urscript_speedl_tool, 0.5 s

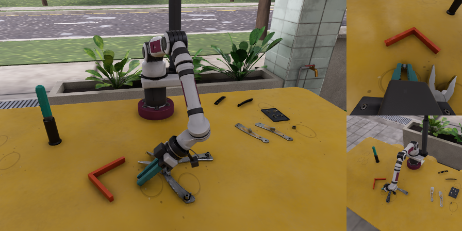R -101 530 566, -70 71 -4, -6 1 100, 15. Camera 548, 0 48 88, 100 0 0

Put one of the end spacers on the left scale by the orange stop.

speedl(in_tool([0.012, -0.005, -0.020, -0.01, -0.09, -0.01]), a=5)
rq_move(227)
